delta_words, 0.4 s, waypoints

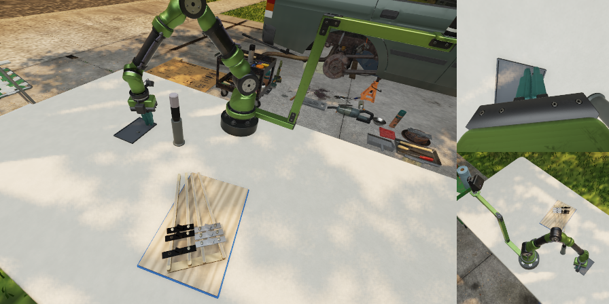R -297 545 726, 5 99 11, 100 -5 1, 6. Camera 562, 6 69 72, 100 -8 0

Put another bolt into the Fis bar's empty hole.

R right 37 up 141 near 38 tipnear 1 ccw 8 tipright 1 close 6
